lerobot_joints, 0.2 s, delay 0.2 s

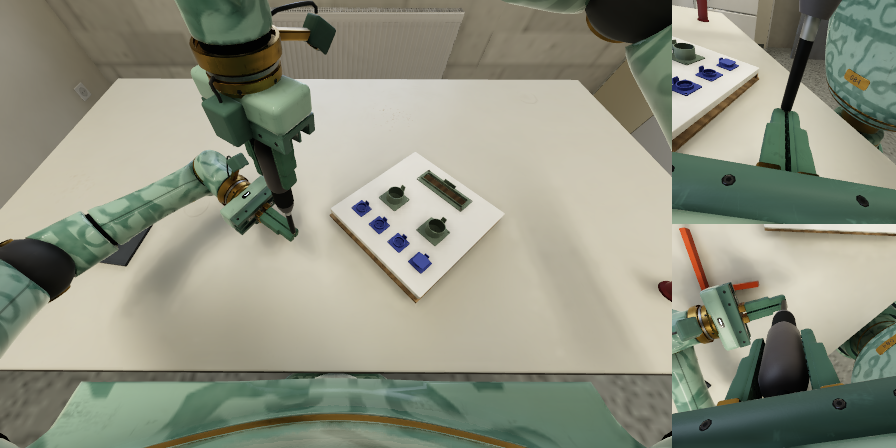R joints 122 -1 -90 92 -105 108 -87, 402 80 273, 1 0 -100, -58 -82 0, 34. L joints 58 39 -65 83 -73 101 -128, 407 88 102, -56 -81 -19, -82 57 0, 2. Torso joints 249. Base. Head 0 58. Camera 174 0 508, 53 0 -85, 0 -100 0
{"right_j1.pos": 121.9, "right_j2.pos": -0.6, "right_j3.pos": -89.8, "right_j4.pos": 91.8, "right_j5.pos": -104.7, "right_j6.pos": 108.3, "right_j7.pos": -87.2, "right_grip.pos": 31, "left_j1.pos": 58.1, "left_j2.pos": 38.8, "left_j3.pos": -64.6, "left_j4.pos": 83.5, "left_j5.pos": -73.4, "left_j6.pos": 101.3, "left_j7.pos": -128.2, "left_grip.pos": 2, "t1.pos": 249.0, "forward.pos": 0.0, "left.pos": 0.0, "turn_left.pos": 0.0, "pan.pos": 0.0, "tilt.pos": 58.0}

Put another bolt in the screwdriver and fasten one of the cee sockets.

{"right_j1.pos": 121.3, "right_j2.pos": -0.8, "right_j3.pos": -90.2, "right_j4.pos": 92.2, "right_j5.pos": -105.1, "right_j6.pos": 107.7, "right_j7.pos": -86.5, "right_grip.pos": 0, "left_j1.pos": 58.4, "left_j2.pos": 38.5, "left_j3.pos": -64.8, "left_j4.pos": 83.0, "left_j5.pos": -73.4, "left_j6.pos": 102.1, "left_j7.pos": -129.0, "left_grip.pos": 0, "t1.pos": 249.1, "forward.pos": 0.1, "left.pos": 0.1, "turn_left.pos": 0.0, "pan.pos": 0.0, "tilt.pos": 58.0}
